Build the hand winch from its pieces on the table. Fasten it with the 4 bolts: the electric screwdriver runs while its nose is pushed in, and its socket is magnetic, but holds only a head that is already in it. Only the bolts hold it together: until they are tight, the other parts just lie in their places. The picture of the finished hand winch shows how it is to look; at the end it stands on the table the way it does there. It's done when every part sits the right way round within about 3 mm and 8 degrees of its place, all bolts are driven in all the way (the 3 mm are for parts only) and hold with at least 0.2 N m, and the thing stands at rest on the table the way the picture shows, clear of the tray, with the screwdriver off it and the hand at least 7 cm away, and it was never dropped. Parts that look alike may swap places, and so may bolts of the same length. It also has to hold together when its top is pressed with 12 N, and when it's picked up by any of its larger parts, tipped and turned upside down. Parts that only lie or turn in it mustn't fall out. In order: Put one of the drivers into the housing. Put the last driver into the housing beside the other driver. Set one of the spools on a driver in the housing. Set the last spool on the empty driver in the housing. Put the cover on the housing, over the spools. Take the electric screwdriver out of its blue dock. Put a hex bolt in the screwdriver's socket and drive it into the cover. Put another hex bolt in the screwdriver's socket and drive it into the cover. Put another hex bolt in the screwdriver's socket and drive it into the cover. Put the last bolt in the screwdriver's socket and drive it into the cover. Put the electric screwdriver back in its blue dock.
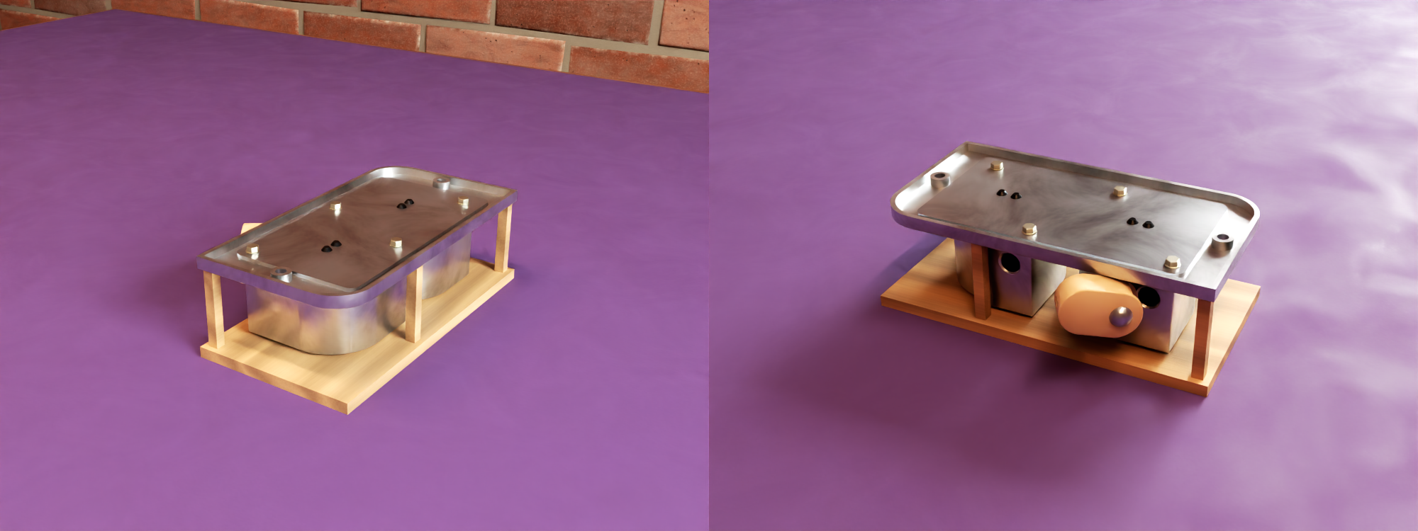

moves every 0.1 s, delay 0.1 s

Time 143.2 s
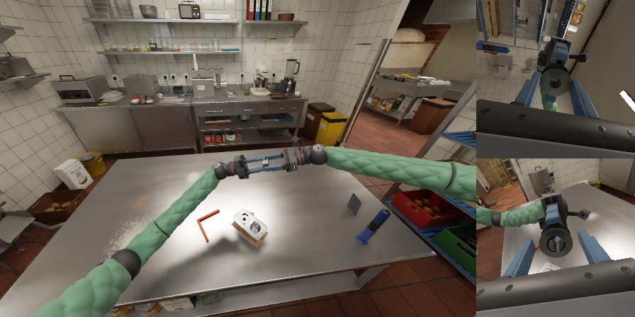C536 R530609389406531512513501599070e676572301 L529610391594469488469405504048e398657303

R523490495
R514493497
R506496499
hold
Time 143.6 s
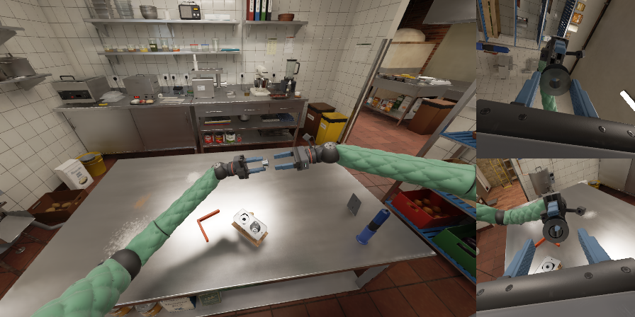C536 R540606388406531512513501599070e680570293 L529610391594469488469405504048e398657303

hold
hold
hold
hold
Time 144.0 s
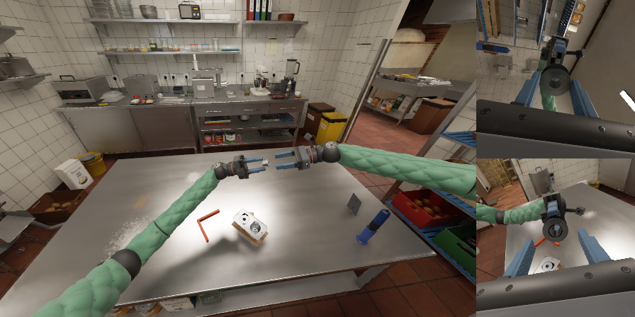C536 R540606388406531512513501599070e681570293 L529610391594469488469405504048e398657303

R499498498
R501499499500500499496 L499500498501500501500
R504502499501500498500 L499501498501500503500
R513508500502499495493 L500505495501500509500e485485513
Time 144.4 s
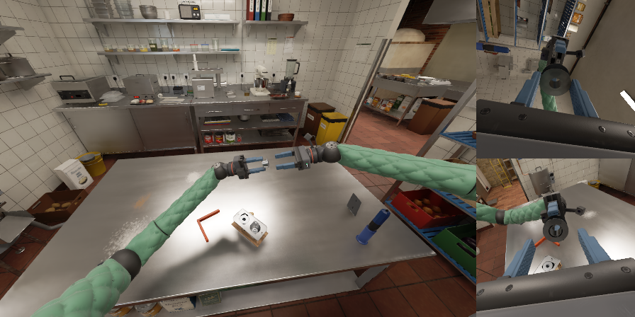C536 R540606388406531512513501599070e681570293 L529610391595470488470405503048e398657303

R527515500504498491500e503496494 L500512491503501517500
R538520501506497488490 L500518488504501524500
R545524501507496486500 L499521486504501529500
R547527501507495485497 L498524486504502531500
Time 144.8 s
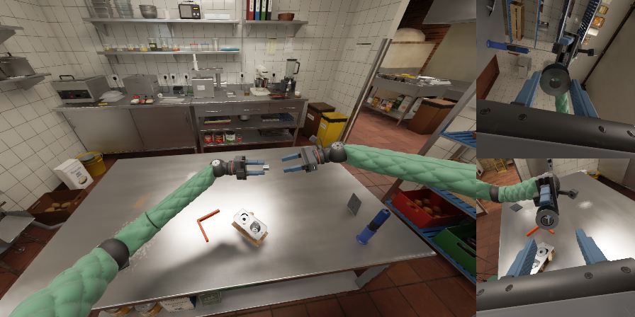C536 R551612389410541512510494599060e683567288 L530616388599492487492400500048e386646309

R547526502507495484500 L497524487505502531500e475436535
R547527503506495484496 L496523487505502531500
R548527502506494484500 L495523487505501531500
R547526501506493485497e501497498 L495522486505501531500
